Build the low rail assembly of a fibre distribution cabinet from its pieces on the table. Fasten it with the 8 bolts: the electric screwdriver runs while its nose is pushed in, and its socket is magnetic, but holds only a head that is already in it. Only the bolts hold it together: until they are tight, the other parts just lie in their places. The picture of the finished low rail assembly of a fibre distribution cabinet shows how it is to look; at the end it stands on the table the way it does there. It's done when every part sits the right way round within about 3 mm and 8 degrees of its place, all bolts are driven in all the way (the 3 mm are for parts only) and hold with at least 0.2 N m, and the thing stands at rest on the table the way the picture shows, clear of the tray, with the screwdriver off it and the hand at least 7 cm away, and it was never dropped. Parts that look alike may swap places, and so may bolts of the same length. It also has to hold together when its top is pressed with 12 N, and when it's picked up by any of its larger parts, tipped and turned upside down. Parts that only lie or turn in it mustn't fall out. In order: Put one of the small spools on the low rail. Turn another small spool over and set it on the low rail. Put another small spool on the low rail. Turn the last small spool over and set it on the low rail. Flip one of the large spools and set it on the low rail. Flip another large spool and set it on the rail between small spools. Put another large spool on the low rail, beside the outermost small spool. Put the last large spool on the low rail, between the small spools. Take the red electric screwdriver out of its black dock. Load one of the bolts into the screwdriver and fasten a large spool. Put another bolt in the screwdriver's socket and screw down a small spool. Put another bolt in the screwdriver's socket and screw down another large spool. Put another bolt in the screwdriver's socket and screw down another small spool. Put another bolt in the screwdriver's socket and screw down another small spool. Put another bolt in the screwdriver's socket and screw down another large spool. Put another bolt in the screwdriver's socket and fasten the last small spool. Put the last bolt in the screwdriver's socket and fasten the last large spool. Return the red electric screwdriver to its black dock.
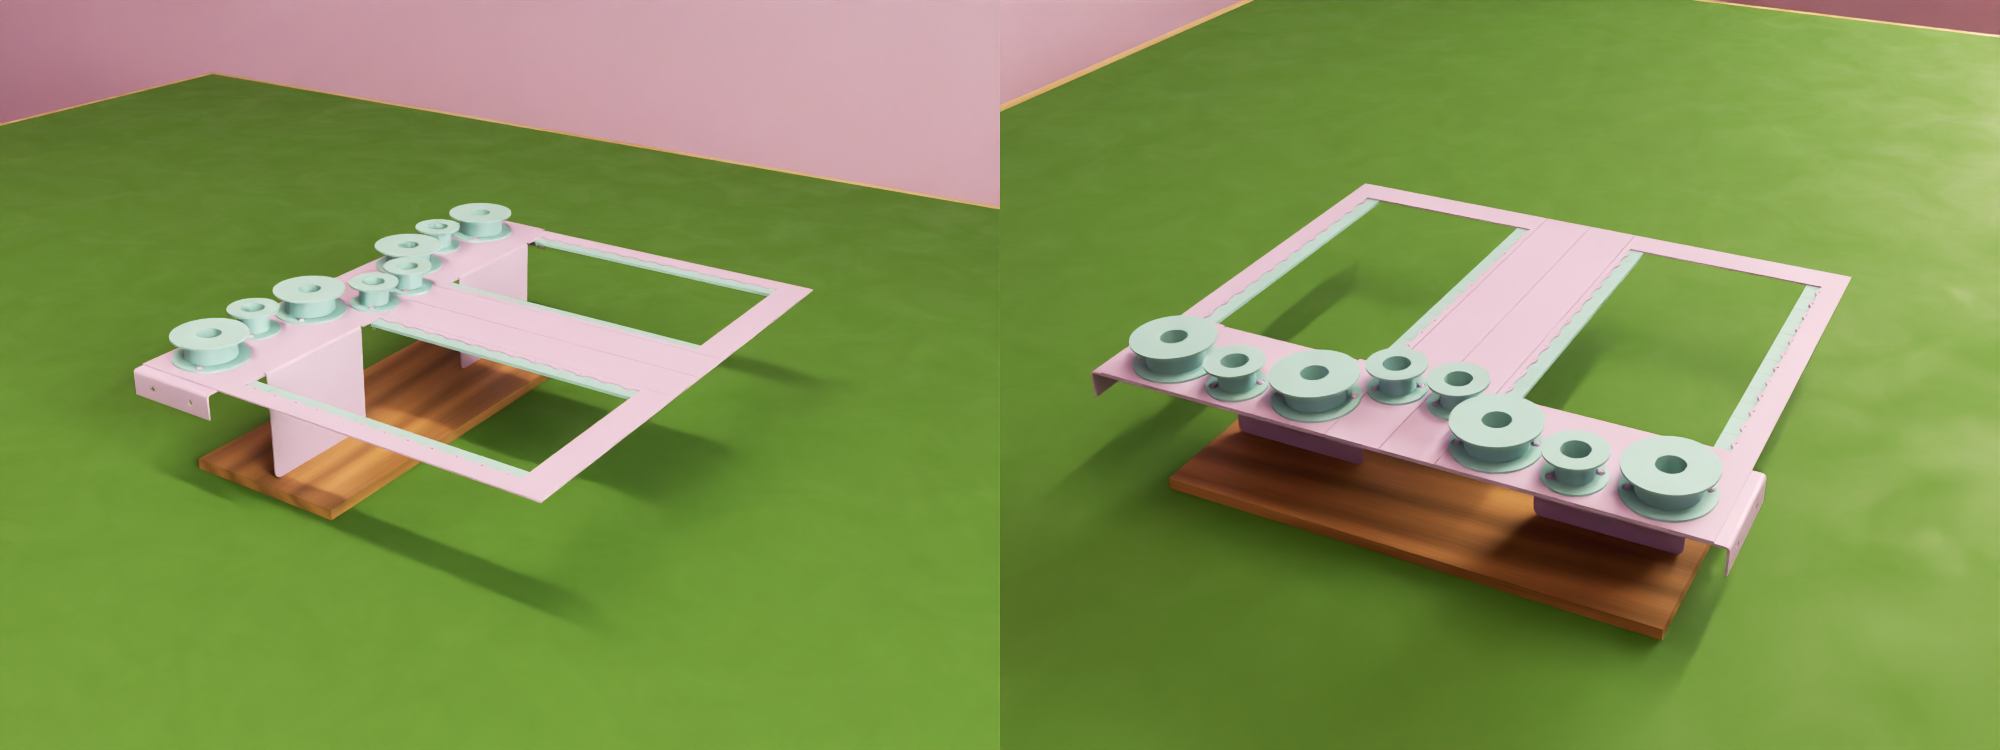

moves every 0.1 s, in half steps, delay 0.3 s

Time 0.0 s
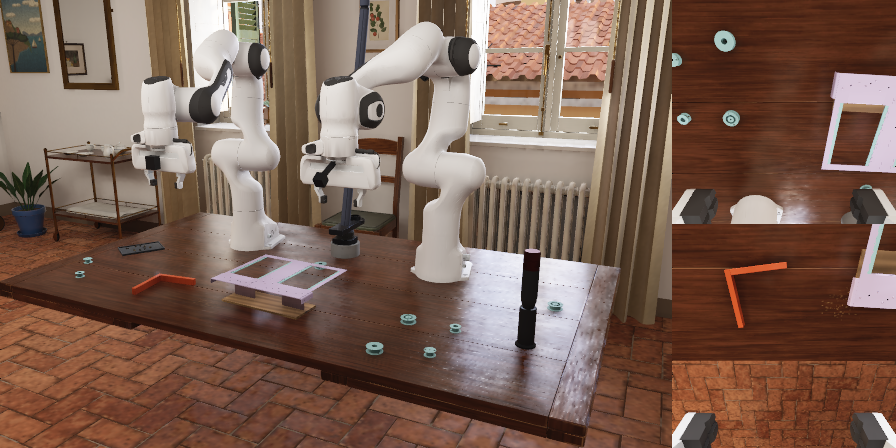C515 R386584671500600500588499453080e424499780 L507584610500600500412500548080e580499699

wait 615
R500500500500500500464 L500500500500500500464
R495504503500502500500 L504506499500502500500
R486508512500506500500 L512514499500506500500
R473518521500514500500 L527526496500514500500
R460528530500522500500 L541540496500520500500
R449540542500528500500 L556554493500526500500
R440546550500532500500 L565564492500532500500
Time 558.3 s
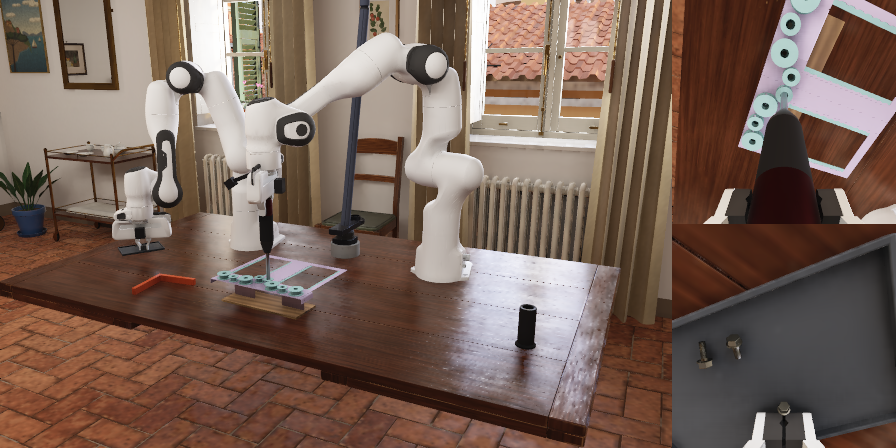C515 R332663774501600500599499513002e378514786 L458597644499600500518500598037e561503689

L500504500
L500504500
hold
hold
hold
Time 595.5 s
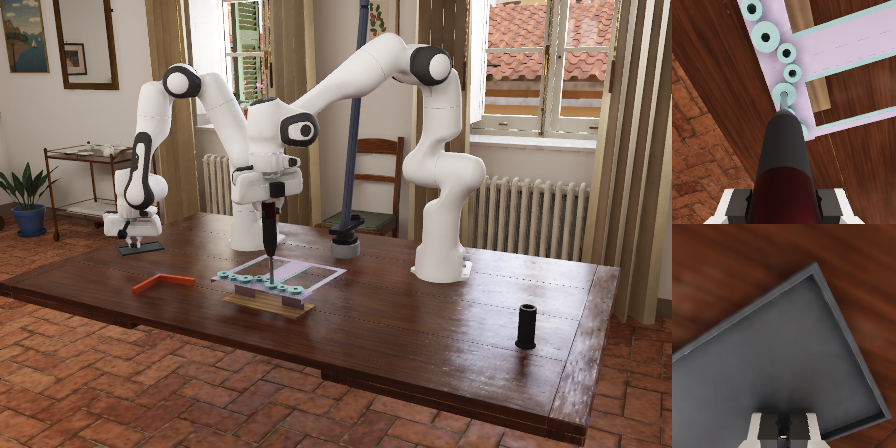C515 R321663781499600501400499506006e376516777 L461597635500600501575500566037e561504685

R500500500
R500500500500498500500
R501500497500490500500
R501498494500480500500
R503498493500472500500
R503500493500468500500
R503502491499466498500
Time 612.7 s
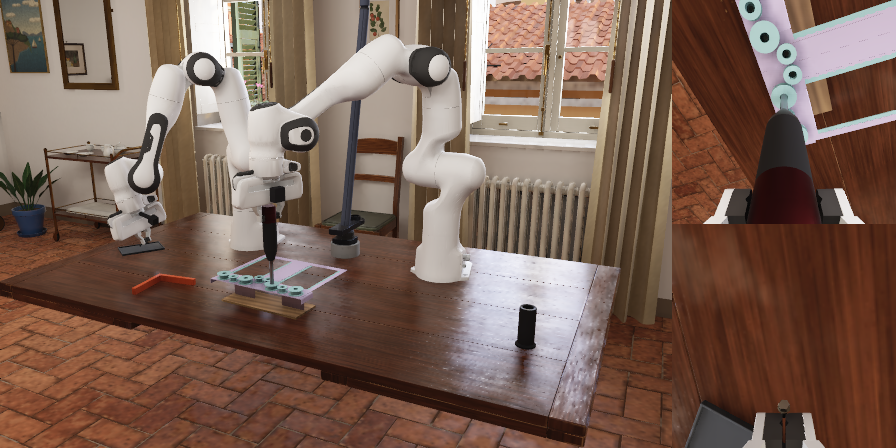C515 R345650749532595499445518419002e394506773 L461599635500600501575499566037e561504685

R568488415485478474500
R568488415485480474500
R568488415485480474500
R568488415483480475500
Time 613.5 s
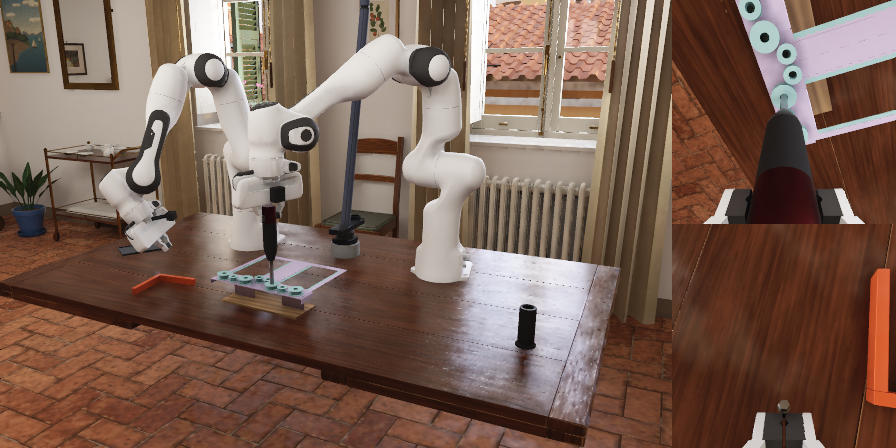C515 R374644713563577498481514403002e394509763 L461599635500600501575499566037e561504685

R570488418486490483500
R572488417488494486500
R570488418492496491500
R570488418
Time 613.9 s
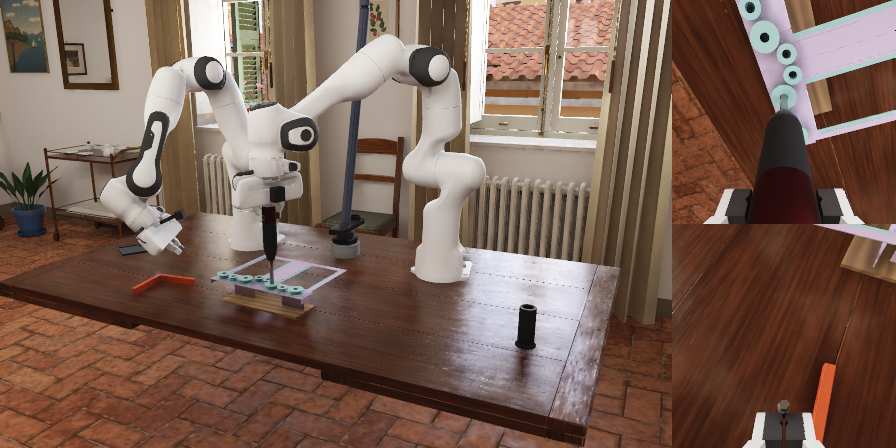C515 R389641696575566498494504400002e392512756 L461600635500600501575499566037e561504685

R571488420
R571490420
R571492420
R574492421
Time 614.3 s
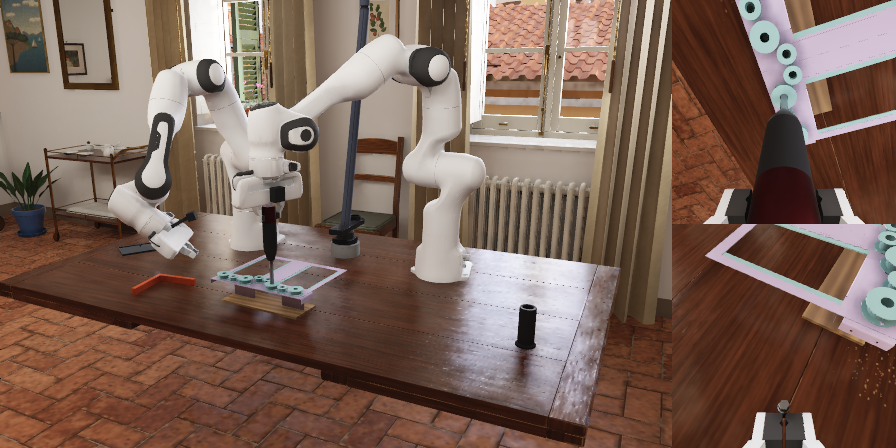C515 R404638679578562498497500400002e394514750 L461600635500600501575499566037e561504685

R573492422
R573494422
R568500432
R564504445
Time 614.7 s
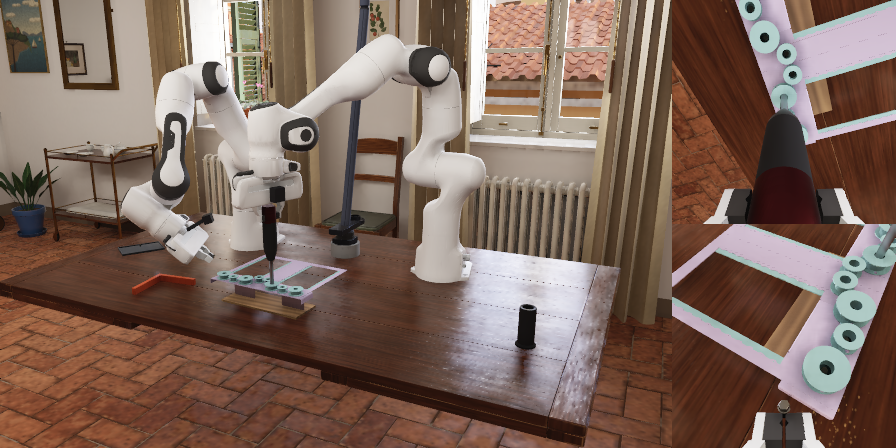C515 R419636663578562498497500400002e396518743 L461599635500600501575499566037e561504685

R554510461
R544514475
R529518490
R521518495
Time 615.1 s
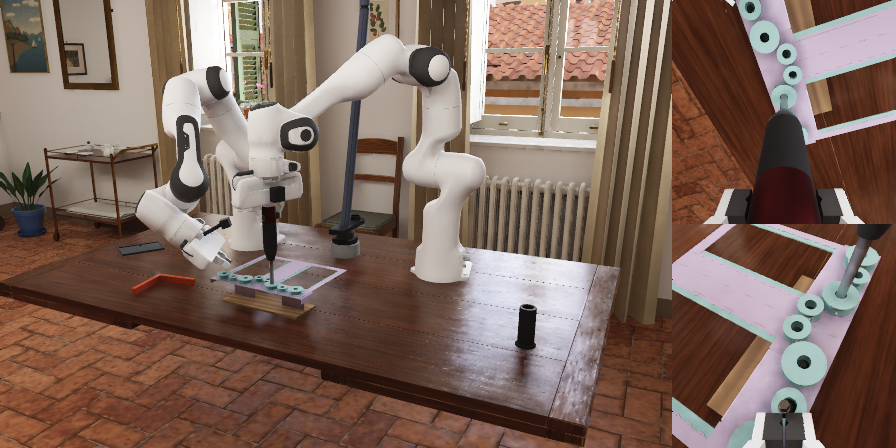C515 R433636650578562498497500400002e398522736 L461599635500600501575499566037e561504685

R511516498
R506514498
R500512500
R500508500
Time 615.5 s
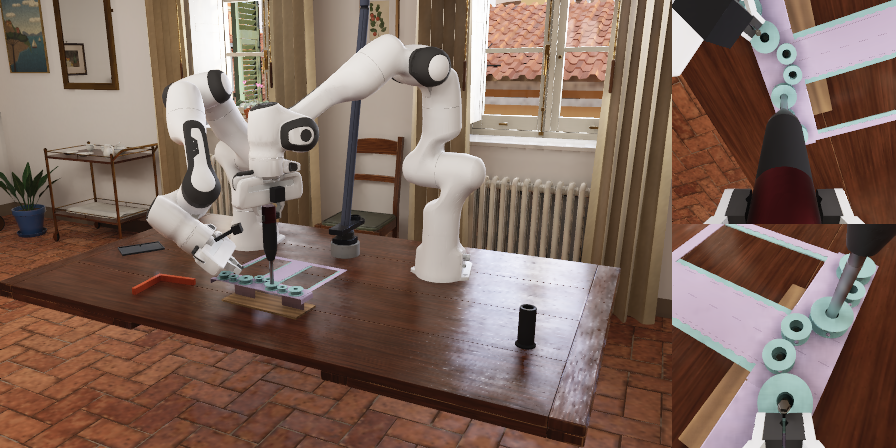C515 R439640647578562497497499400002e398525733 L461599635500600501575499566037e561504685

R500506500
R500506500
hold
hold
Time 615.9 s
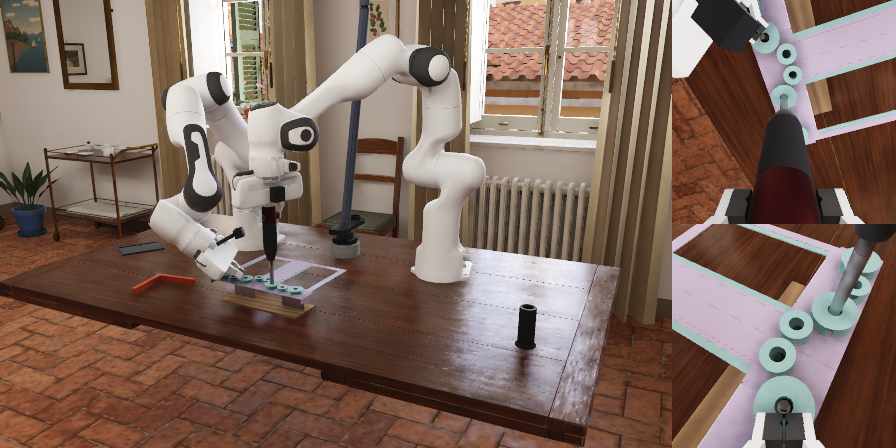C515 R440642647578562497497499400002e398526732 L461599635500600501575499566037e561504685

hold
hold
Re543492488
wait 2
L500506500
L500504500
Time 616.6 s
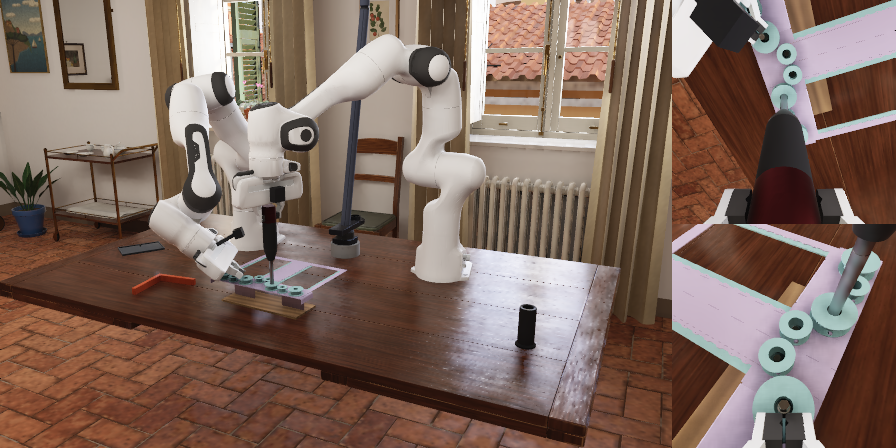C515 R440642647579562497497499400002e403524731 L461599635500600501575499566037e560504685

L502500499
L501494497
L501486497
L500478500
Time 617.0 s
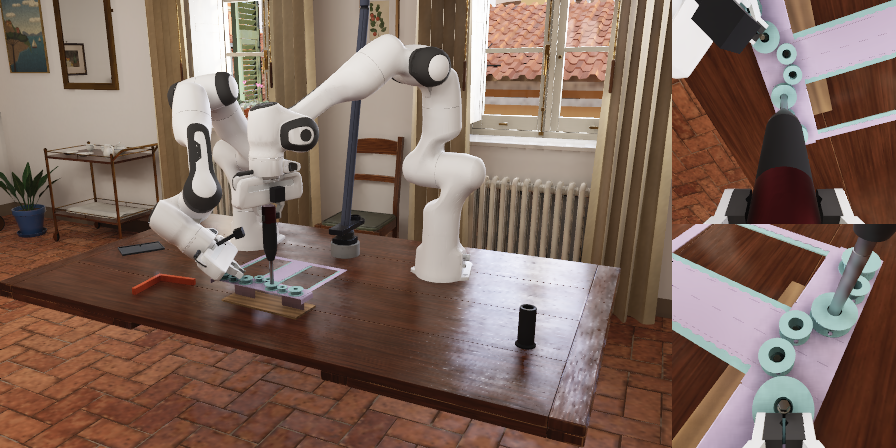C515 R440642647578562497497499400002e403524731 L461599635500600501575499566037e561504685

L496468501
L488464501500506500500
R499502503 L476460497500514500500
R499500503 L459452494500522500500
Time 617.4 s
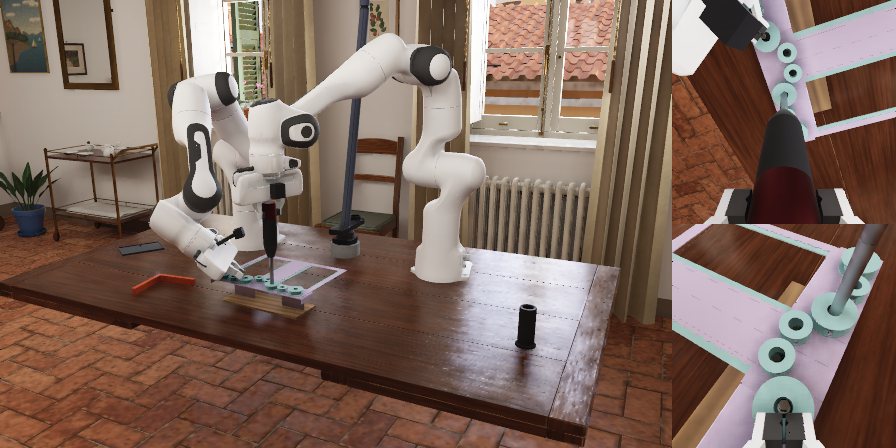C515 R440642647578562497497499400002e403524731 L461595635500600500575500566037e562504686

R500496500 L444440492500528500500
R497490499 L434434492500530500500
R494486499 L428432491498526501500
R492486498 L432442493498520501500
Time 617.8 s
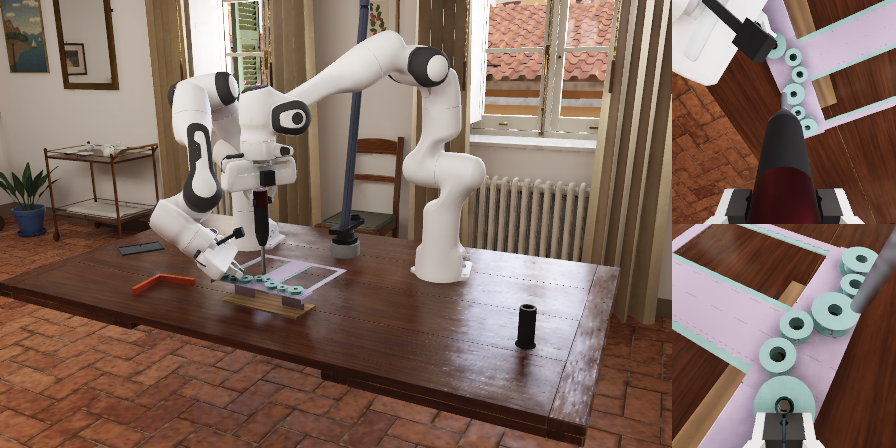C515 R440642647578562497497499400002e403524731 L453586634500600501584499554037e559505683

R489486498501502497500 L445456494501512502500
R487484492498506494500 L459472496
R489482481495516486500 L476488497
R496480469493526476500 L488498501498500501500
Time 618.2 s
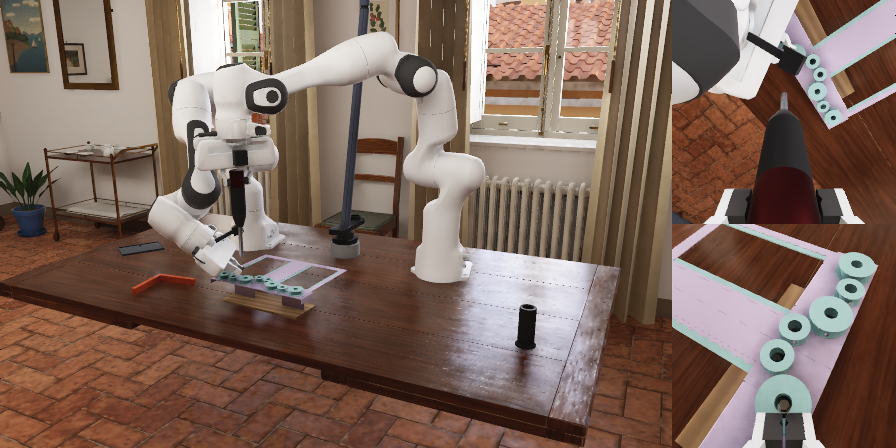C515 R438638647579561496495499400002e404523733 L438573632500600501592499540037e550511676

R497478453492536467500 L497502499
R498478448490540461500
R495480450487538460500 L501498497
R492484457489534466500
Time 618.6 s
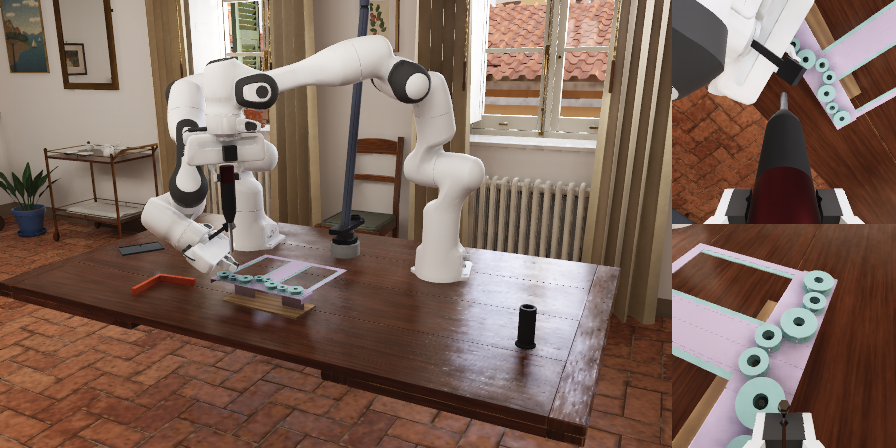C515 R437635641585548479478497402002e399524733 L436573632500600500592500540037e548513675

R496488469492524474500
R498490482496514483500 L500498500
hold
hold
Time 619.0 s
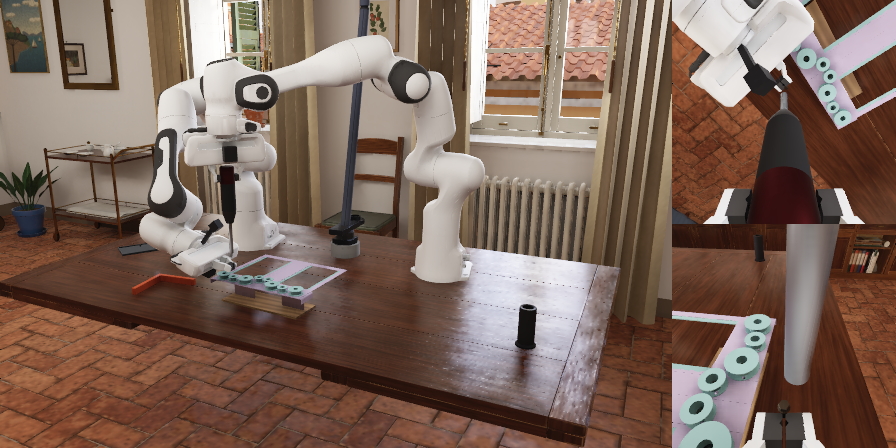C515 R436631631586524455454499411002e393529732 L436573632500600500592500540037e548513675

hold
hold
R502500499
hold
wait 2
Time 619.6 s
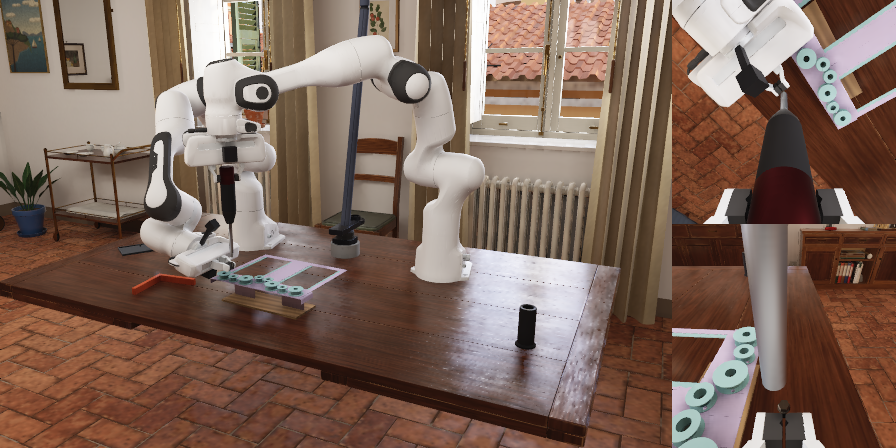C515 R436630631586522454453500412002e392529732 L436573632500600500592500540037e548513675

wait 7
L501502497
L499506496
L500514493
L501516494
L501514497
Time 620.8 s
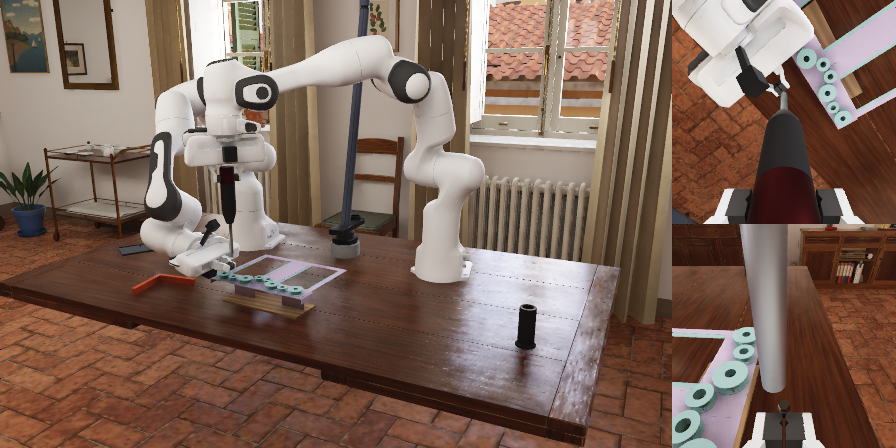C515 R436631631586523454453500412002e392529732 L436573632500600500592500540037e548513675

L500508500
hold
L501500502
hold
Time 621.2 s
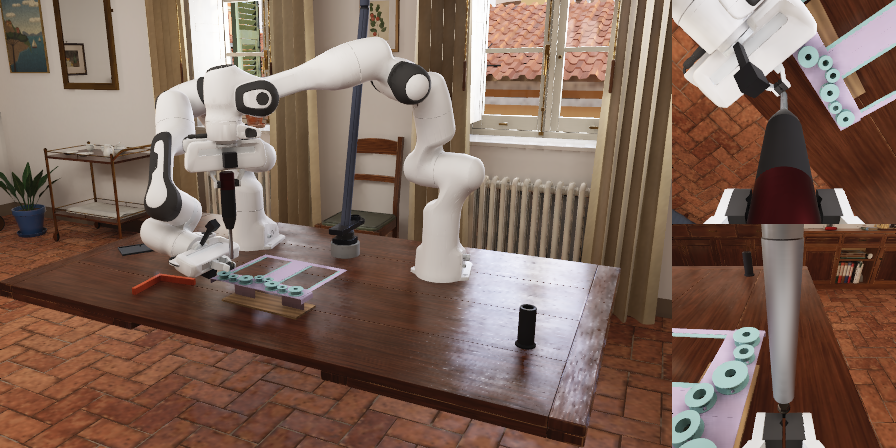C515 R436631631586523454453500412002e392529732 L436577631500600500592500540037e547513674

hold
hold
hold
hold
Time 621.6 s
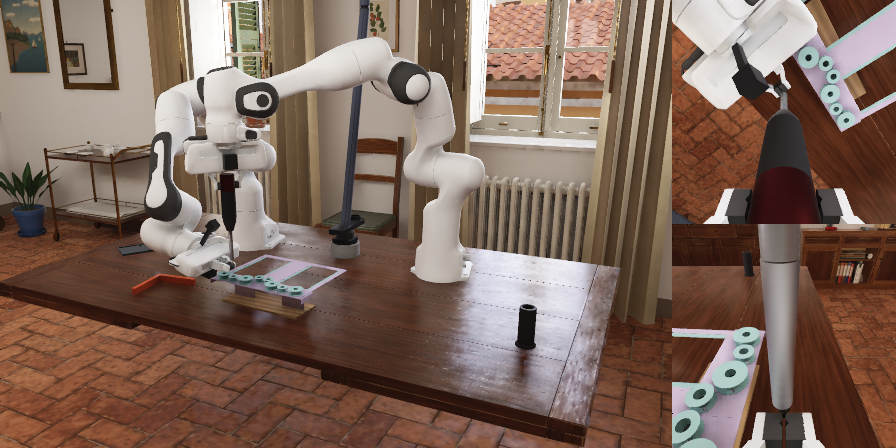C515 R436631631586523454453500412002e392529732 L436577631500600500592500540037e548513674

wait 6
L499498498
L499500498
L500502500
L501504502
L500504500
L500502500500492500500
L500500500500476500500
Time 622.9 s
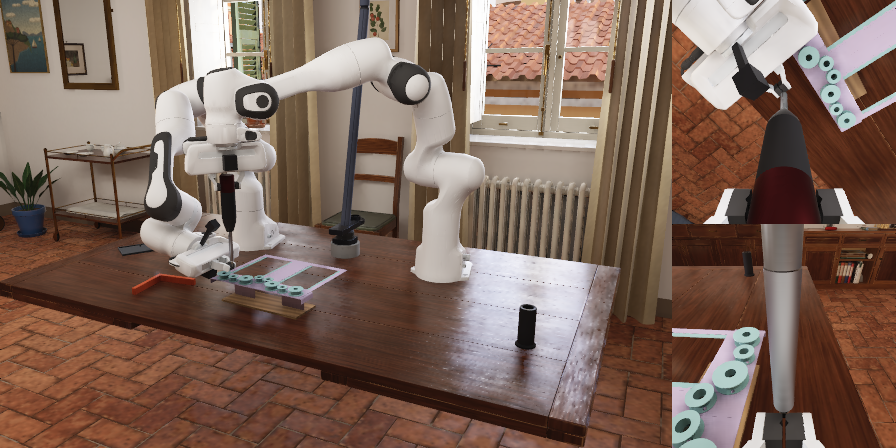C515 R436631631586523454453500412002e392529732 L436578631500600500592500540037e547513674

R500498500 L500500500500466500500
L500500500500462500500
L500498500500462500500
L500500500500462500500
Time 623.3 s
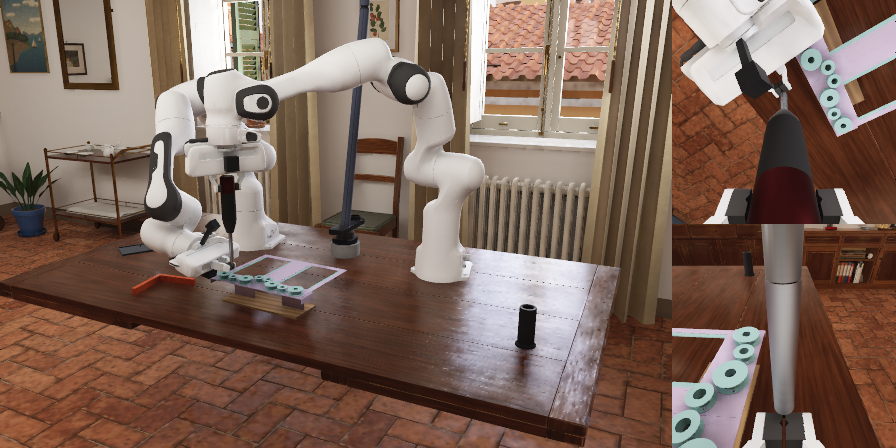C515 R436631631586523454453500412002e392529732 L436579631500600500584500554037e547513674

L500498500500462500500
L500498500500462500500
L500500500500462500500
L500500500500462500500
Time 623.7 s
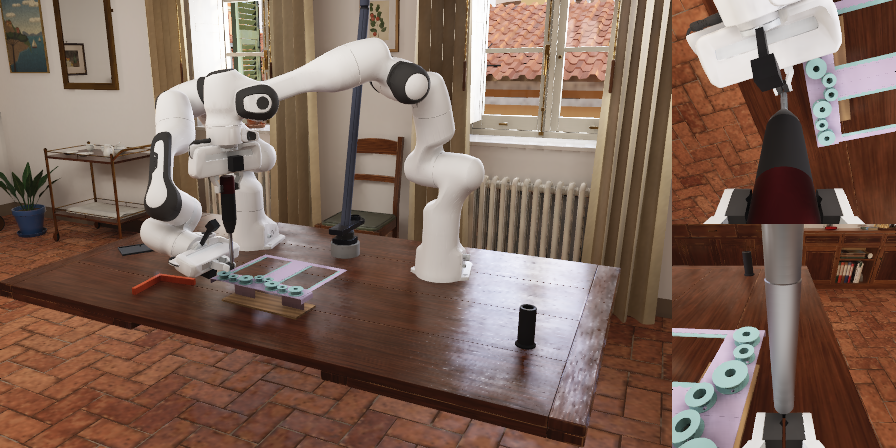C515 R436631631586523454453500412002e392529732 L436579631500600500565500576037e547513675

L501498502500462500500
L502498499500462500500
L502500499500462500500
L500500500500462500500
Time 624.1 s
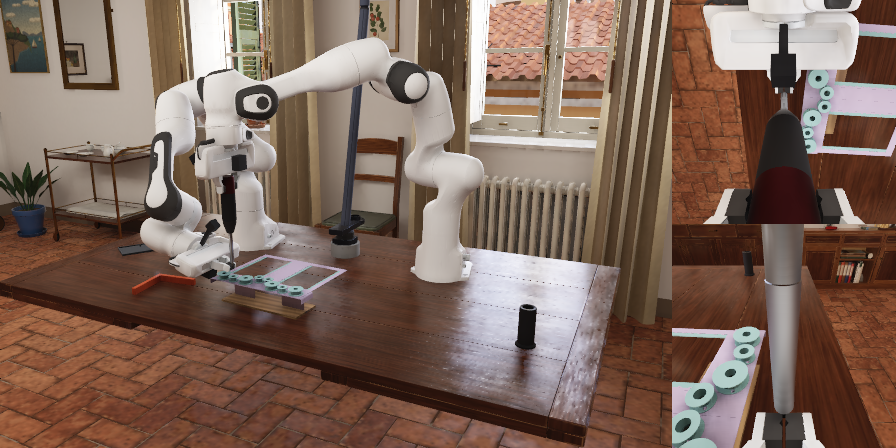C515 R436630631586523454453500412002e392529732 L436579631500600500537500593037e547513676

L500500500500462500500
L500498500500462500500
L500498500500462500500
L500498500500462500500
